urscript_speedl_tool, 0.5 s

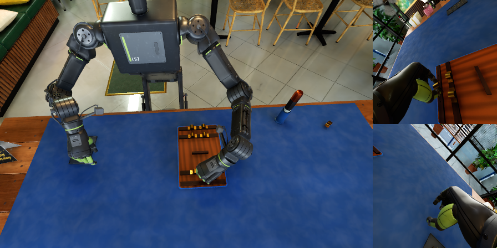R -387 691 289, 0 100 0, 22 0 -98, 23, tips 16 20 124, 15 74 126, 7 43 74, -10 40 66, -21 39 59. L 60 754 235, 1 100 0, 93 -1 37, 6, tips 15 -32 124, 16 -63 125, 6 -44 66, -10 -42 58, -22 -41 53. Base. Camera 824, -2 85 53, 100 2 0

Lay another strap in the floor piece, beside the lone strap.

speedl(in_tool([-0.001, 0.000, 0.000, 0.00, 0.00, 0.00]), a=5) # right
rq_move(194) # right
set_thumb([0.000, 0.000, 0.000]) # right
set_index([0.000, 0.000, 0.000]) # right
set_middle([0.000, 0.000, 0.000]) # right
set_ring([0.000, 0.000, 0.000]) # right
set_little([0.000, 0.000, 0.000]) # right
speedl(in_tool([-0.016, -0.079, 0.052, 0.00, 0.00, 0.56]), a=5) # left
rq_move(255) # left
set_thumb([0.000, 0.000, 0.000]) # left
set_index([0.000, 0.000, 0.000]) # left
set_middle([0.000, 0.000, 0.000]) # left
set_ring([0.000, 0.000, 0.000]) # left
set_little([0.000, 0.000, 0.000]) # left
set_base([0.000, 0.000, 0.000])
